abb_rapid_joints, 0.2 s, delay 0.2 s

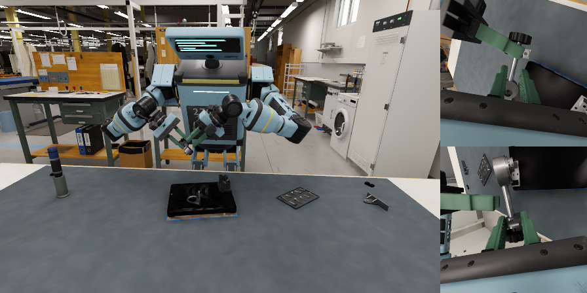R joints 70 40 -39 122 89 -78 48, 426 -80 957, 0 73 -68, 25 -66 -71, 26. L joints 90 26 -61 110 -96 68 -92, 453 -44 975, 0 -73 -68, -25 66 -70, 22. Torso joints 406. Base. Camera 1337 122 1271, -94 -6 -33, -7 100 1
T_ROB_R: MoveAbsJ [69.7,40.4,-39.0,121.8,88.7,-77.6,48.2], vmax, fine, tool0;
T_ROB_R: g_MoveTo 25.6;
T_ROB_L: MoveAbsJ [89.7,26.0,-61.0,109.7,-95.5,67.6,-91.9], vmax, fine, tool0;
T_ROB_L: g_MoveTo 22.0;
Set_torso [405.7];
Set_base [0.0,0.0,0.0];

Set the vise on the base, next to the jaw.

T_ROB_R: MoveAbsJ [69.6,40.5,-38.9,121.8,88.7,-77.6,48.2], vmax, fine, tool0;
T_ROB_R: g_MoveTo 0.0;
T_ROB_L: MoveAbsJ [88.7,23.6,-62.8,107.9,-98.2,66.1,-91.8], vmax, fine, tool0;
Set_base [-0.1,0.0,0.0];
